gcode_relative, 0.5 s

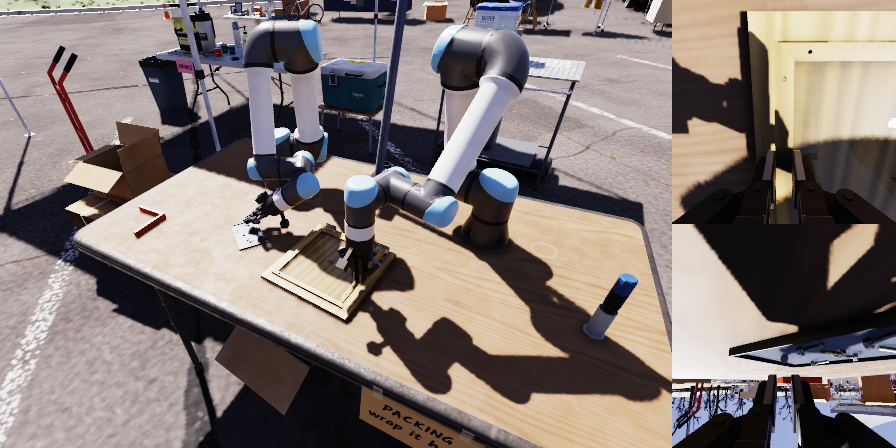R 372 -333 41, 23 -79 -57, 96 28 0, 12. L 476 140 66, 0 0 -100, -11 -99 0, 13. Camera 1122 430 773, -70 -39 -60, -47 88 -3

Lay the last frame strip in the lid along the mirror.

T1 G91 G1 X0.0 Y-0.1 Z0.0
T2 G91 G1 X0.1 Y-0.9 Z-10.3 A0.0 B0.0 C0.0 S7.1
